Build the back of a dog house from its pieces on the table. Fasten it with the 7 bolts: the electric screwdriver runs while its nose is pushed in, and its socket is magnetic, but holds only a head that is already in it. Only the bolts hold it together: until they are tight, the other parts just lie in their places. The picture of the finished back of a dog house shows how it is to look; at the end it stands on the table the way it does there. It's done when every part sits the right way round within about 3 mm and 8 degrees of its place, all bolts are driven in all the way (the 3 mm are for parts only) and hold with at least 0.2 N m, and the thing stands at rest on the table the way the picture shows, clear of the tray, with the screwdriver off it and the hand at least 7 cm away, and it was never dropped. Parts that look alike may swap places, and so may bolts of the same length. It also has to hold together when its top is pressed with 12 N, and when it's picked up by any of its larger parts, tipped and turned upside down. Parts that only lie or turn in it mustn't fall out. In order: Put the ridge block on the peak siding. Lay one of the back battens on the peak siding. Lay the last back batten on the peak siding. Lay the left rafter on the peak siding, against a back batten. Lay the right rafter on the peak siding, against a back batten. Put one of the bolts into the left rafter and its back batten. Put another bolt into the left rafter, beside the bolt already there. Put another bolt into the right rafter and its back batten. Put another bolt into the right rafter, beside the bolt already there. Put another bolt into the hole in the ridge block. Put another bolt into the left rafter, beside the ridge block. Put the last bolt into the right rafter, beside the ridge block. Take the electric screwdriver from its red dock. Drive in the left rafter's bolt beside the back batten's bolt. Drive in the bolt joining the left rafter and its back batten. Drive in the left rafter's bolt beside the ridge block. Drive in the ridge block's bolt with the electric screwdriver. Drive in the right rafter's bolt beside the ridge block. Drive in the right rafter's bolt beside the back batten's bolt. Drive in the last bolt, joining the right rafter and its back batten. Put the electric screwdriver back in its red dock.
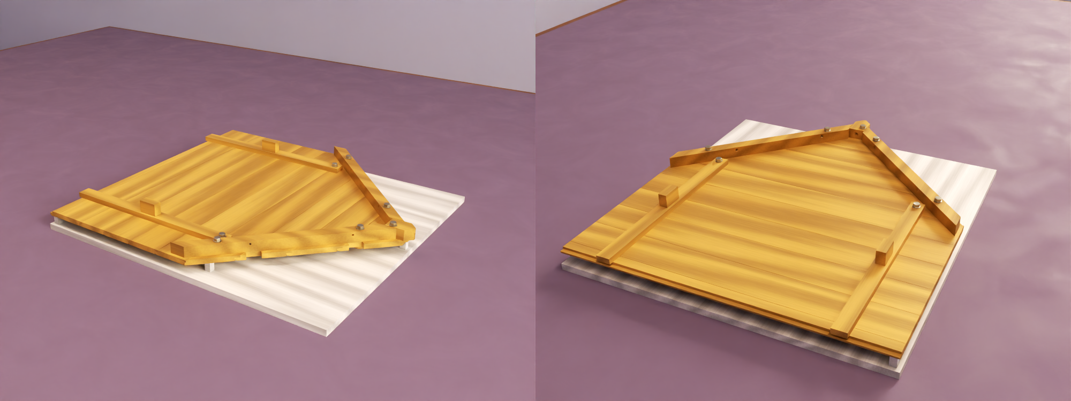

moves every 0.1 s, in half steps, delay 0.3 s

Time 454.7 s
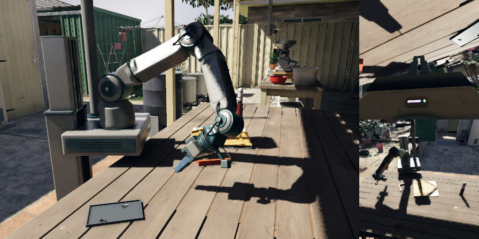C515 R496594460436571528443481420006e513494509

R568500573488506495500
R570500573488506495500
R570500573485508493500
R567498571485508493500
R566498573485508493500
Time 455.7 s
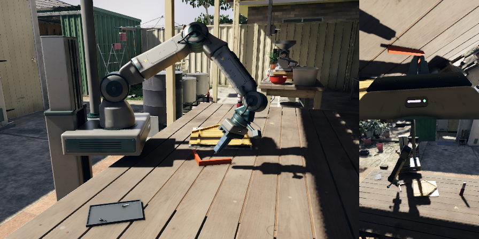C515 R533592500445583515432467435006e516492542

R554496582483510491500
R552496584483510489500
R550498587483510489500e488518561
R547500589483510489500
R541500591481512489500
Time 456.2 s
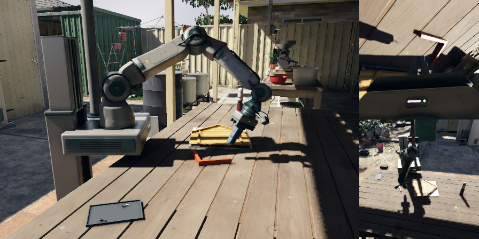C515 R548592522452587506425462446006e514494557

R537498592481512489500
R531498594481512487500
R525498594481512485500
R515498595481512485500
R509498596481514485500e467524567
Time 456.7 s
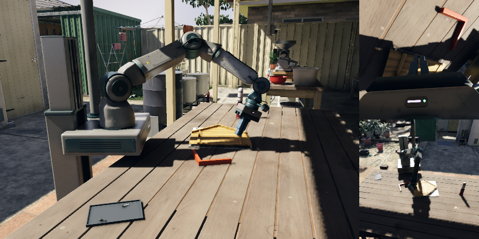C515 R560591547460592495416462461006e511500572

R501498594479514484500
R491498595479514484500
R483498594481514483500
R477498592481514481500
R473498592481514481500
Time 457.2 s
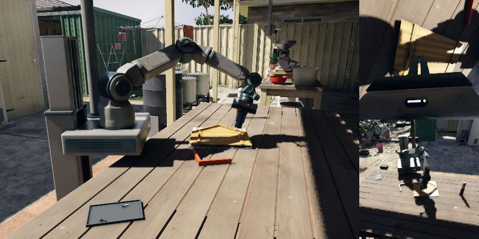C515 R564591573472594482408468478006e502505590

R473496592481514481500
R474498590481514481500
R474496590483514481500
R472498588482514479500
R474500584485514481500
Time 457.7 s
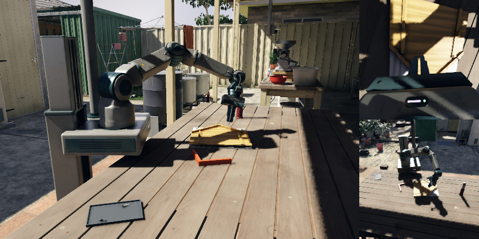C515 R558591599484593467402482496006e489510605

R479512568487510485500e480548526
R487526547491506489500
R492532525
R499530508500502498500
R500518500
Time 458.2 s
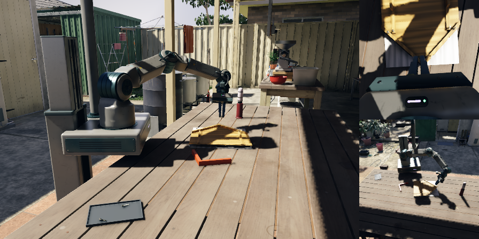C515 R551592622495589454400499509006e481520614

hold
hold
R500498500
hold
hold
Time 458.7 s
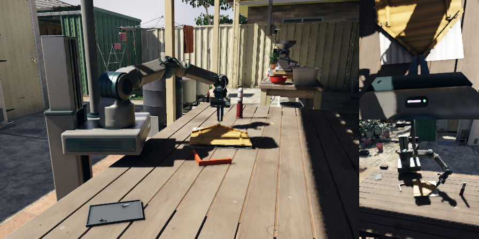C515 R550598626496588453401502511006e480525615

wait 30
R500502500
R500504498
R500506498
R500506500
R500506500
R500506498
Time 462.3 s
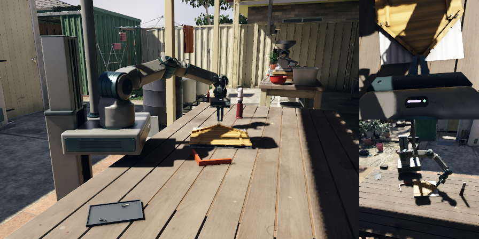C515 R550599626496588453401502511006e481525615

R500506498
R500506500
R500506500
R500506500
hold
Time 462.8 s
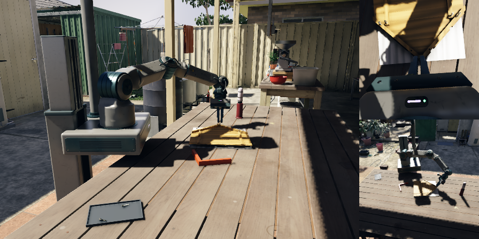C515 R550600626496588453401502511006e481526615

R500502500500500500515
R500500500500500500507
hold
hold
hold
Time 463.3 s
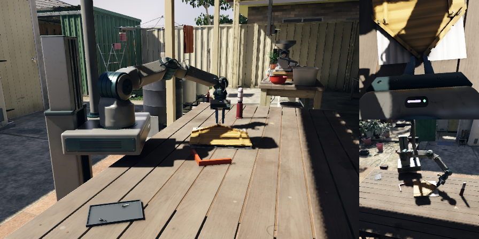C515 R550601626496588453401502511021e481527615

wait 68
R500498500
R500492500
R500484500
R500474498
R500470498
R500474500
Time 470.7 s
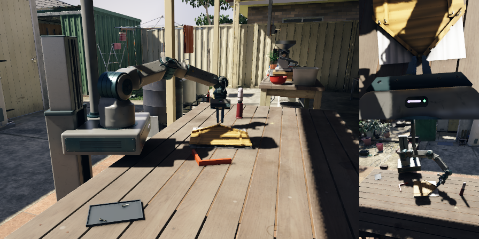C515 R550600626496588453401502511013e481527615

R500482500
hold
hold
hold
hold
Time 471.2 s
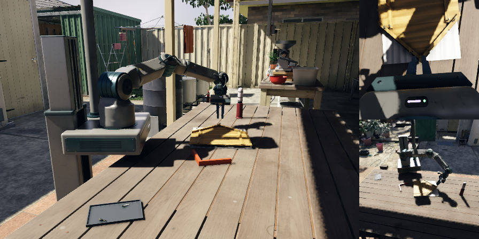C515 R550594626496588453401502511013e480523615

hold
B495500500
B483500500
B467500501
R494496502 B454500503
R492498505 B447499504
R496500504500498500500 B446499503
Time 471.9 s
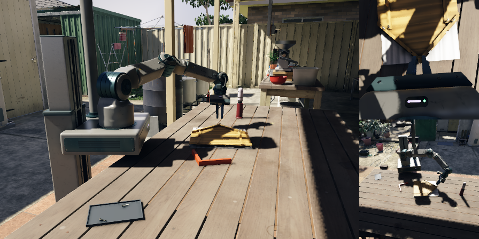C515 R549595625496588453401502512013e478523615

R500500500 B452500501
R504500494500500500500 B463500499
R508500493500502500500 B478500499
hold
R502502500
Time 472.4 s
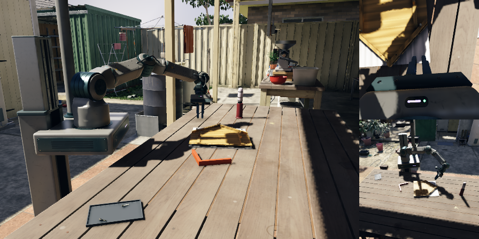C515 R520594627497588453401502510013e451523616

R502502496
R502500496
hold
R500500500
hold
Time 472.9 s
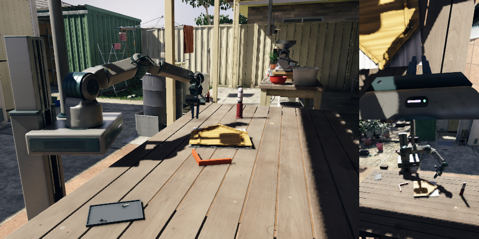C515 R516595626496588453401502511013e446523616

hold
R498500502
hold
R500500498
hold
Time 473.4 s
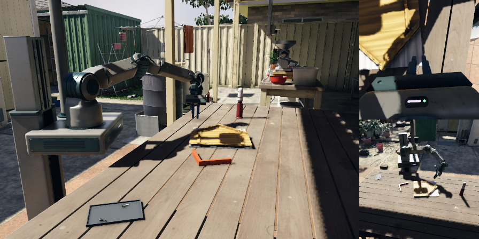C515 R516594626496588453401502511013e446523616

hold
hold
hold
hold
hold
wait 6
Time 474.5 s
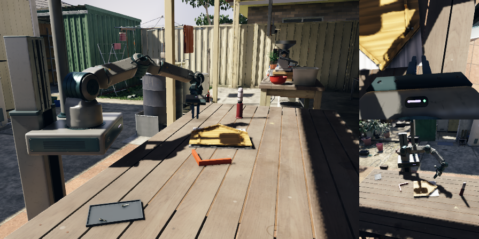C515 R516594626496588453401502511013e446523616

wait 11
R502496498500500500507
R504490494
R507486483504502496500
R517492463507504491500
R528498442509508487500
R538502423513510485500
R544500413517510483500
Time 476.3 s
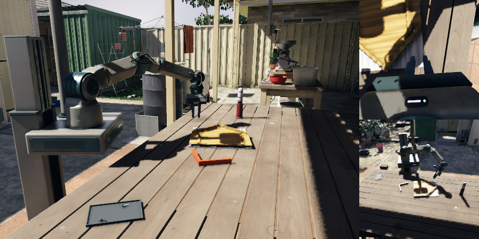C515 R517593623498589454401504512020e445521616

R545498408517510481500
R545500408517512481500
R543502409517512481500e518466475
R541500407519512483500
R539500405519512483500
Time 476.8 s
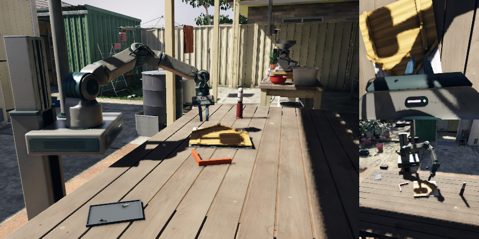C515 R528593602508594466404516522020e446510612

R535500403519512483500
R523500402517512483500
R511498401519512485500e528452446
R503500400519512487500
R497502400517510487500
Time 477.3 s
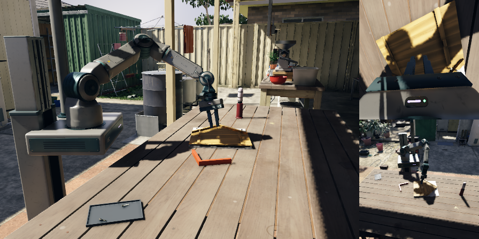C515 R538593576520596481411526537020e453499602

R487502401517510487500
R477500401517510487500
R471500404517510489500
R465500406517510491500
R461498409517510491500e508452383
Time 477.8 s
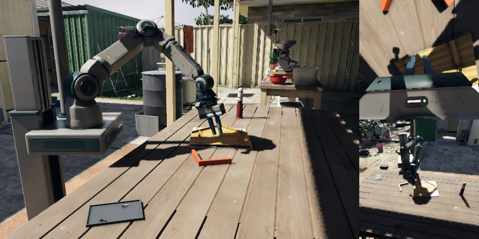C515 R537594550532595494419530550020e461485583

R455498409515508491500
R451498411515506491500
R449500411516506493500
R448500414514508493500e499490430
R446500416514508493500
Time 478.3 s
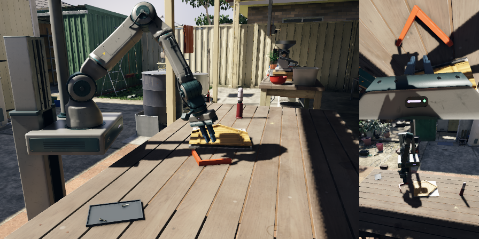C515 R526593525540591505427529562020e464471552

R442500418514506493500
R438500418514506495500
R438500418514506495500
R436500420514506495500
R434500421514506495500
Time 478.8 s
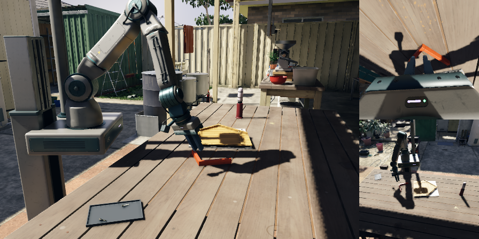C515 R511593502547587513433526570020e463468532

R434498421512506495500
R434500423512504495500e495518432
R434500423514504495500
R434500423514506495500
R434498421514506495500
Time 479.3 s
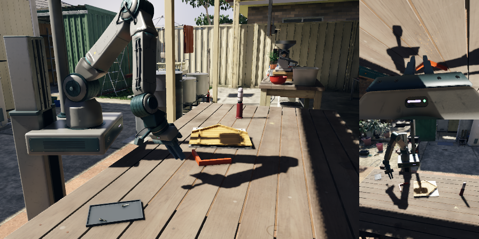C515 R494593481553583521438520576020e461469513

R434498423514504495500
R436498422512504497500
R436500422512506497500e483534429
R436500422514506495500
R434500421514506495500
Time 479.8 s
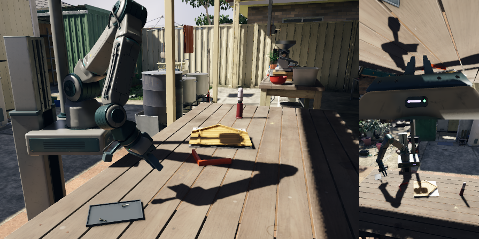C515 R476592460557577528443513581020e457475493

R434500421514504495500
R438502426512504495500
R447512434510504497500
R463530455508504497500e480552451
R478542474
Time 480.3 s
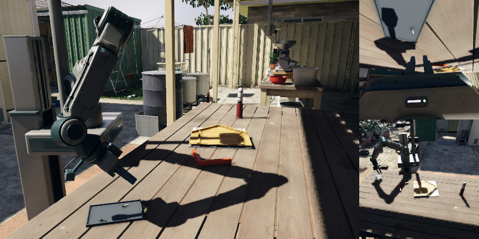C515 R458592439562571535447505585020e450485473

R491542491502500500500
R498530498
R502516500
hold
R500500500
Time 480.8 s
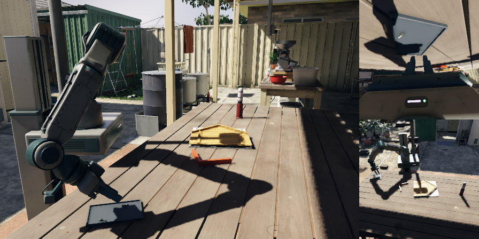C515 R451600430563568537448501586020e444497461

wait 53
R500500500500500500494
R504506506500502500500
R509514511
R513520515500502500500
R515522515
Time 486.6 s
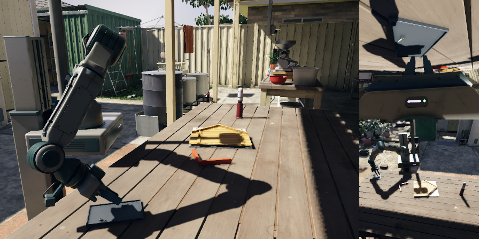C515 R451602430563568537448502586019e444499461

R513518511
R511516507
R504510504
hold
R500502500500500500486
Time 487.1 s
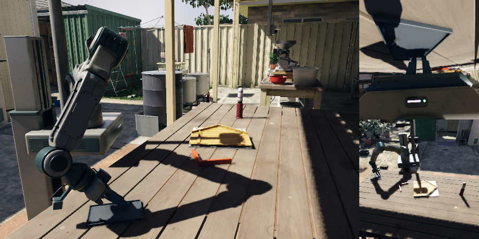C515 R454606433564568536450501586014e446501461

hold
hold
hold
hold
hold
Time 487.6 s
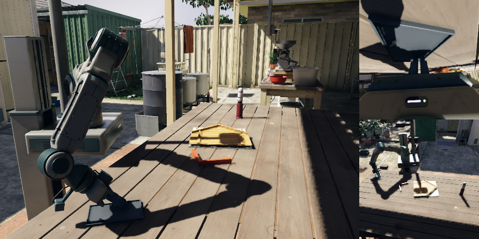C515 R455607433564568536450501586006e447501461

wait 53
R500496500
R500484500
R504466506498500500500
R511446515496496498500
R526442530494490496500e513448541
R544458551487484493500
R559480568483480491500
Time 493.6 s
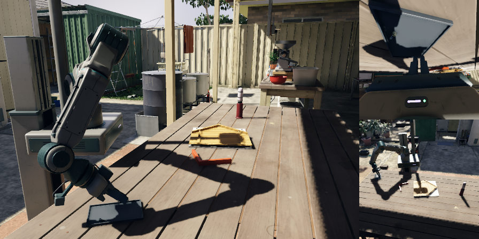C515 R455602434564568536450502586006e447498463

R564492578481478489500
R564496580481476489500
R566496581481476489500e528474556
R566496581481476489500
R566498581481476489500
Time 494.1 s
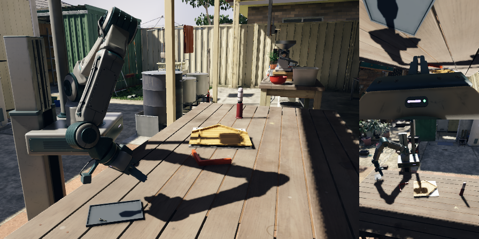C515 R469595450563568537437518575006e452485475

R564496580481476489500
R566496579481476489500
R566496579481476489500
R566496581481476489500
R566496579481476489500e520488559
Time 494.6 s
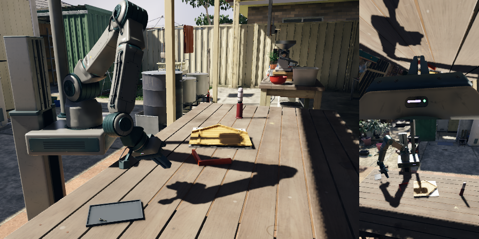C515 R486595471561569538425537555006e458478490

R564498580483478489500
R566498579481476489500
R564496578481476489500
R564496582481474487500
R562498582481474487500
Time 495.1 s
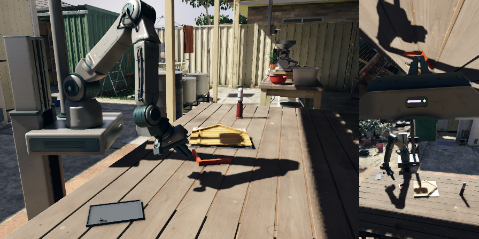C515 R503595492559570540420551530006e463474505

R560498582479474487500
R558496584479472487500
R556496584479472487500
R556498584479470485500
R556498586477470486500
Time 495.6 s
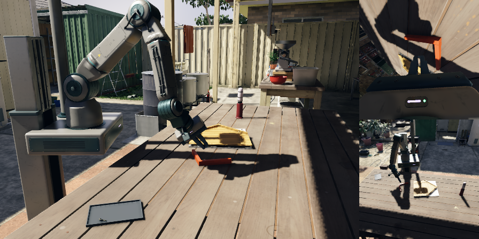C515 R520595513557571541422563499006e466473519

R553498588475468486500e509508564
R551498591475466486500
R549496591475466484500
R547494593475464484500
R541494595475462482500
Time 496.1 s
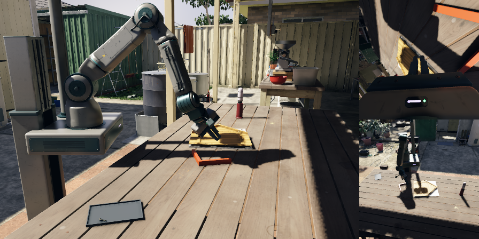C515 R535595535554573542436568464006e469474534

R537496596473460482500
R533498598471458482500
R525498600468456480500
R517498601466452478500
R511496601466450476500
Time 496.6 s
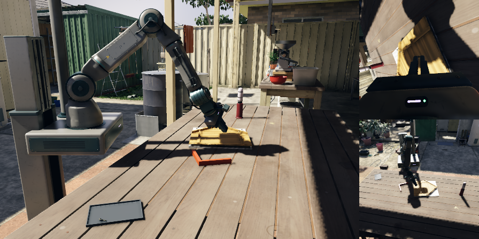C515 R548594559551575542465562430006e470477550

R507496602466448476500
R505498602466446476500
R505498602464446477500
R505498596466448476500
R503498590470452478500
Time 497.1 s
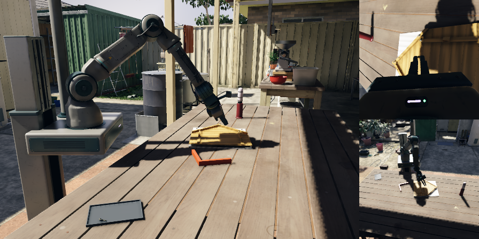C515 R553593585547578540515538409006e468481566

R502508576475460482500
R502522556481470487500
R500532534489480493500
R501532516496490496500
R500526504
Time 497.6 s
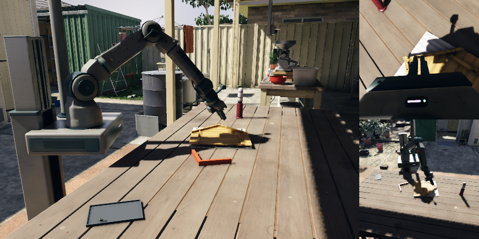C515 R556593608545581538558506418006e465486579

hold
hold
hold
hold
hold
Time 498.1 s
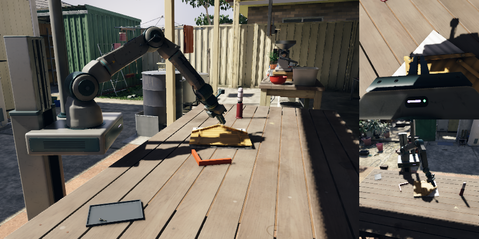C515 R556599611545581538563502422006e467492582

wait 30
R500502498
R500504498
R500506498
R500504500
R500504500
R500506500
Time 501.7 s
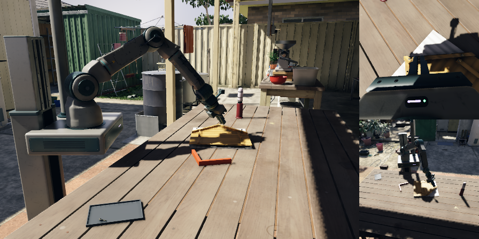C515 R556599611545581538563502422006e467492582

R500510500
R500510500
R500510498
R500508498
hold
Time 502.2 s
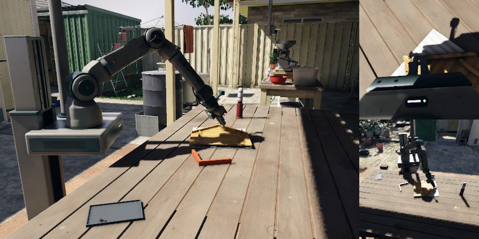C515 R556601611545581538563502422006e468493582

R500500500500500500514
R500500500500500500507
hold
hold
hold
